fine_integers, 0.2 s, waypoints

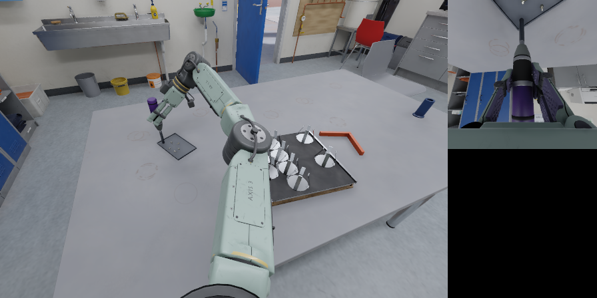R 882 227 140, -12 70 -70, -99 -16 1, 32. Base. Camera 239 -4 544, 74 -3 -67, -4 -100 0
88154,22705,14018,-19112,16414,8118,3220,0,0,0

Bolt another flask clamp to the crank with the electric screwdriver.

88252,22603,13718,-17648,17591,7518,2014,5,-15,0
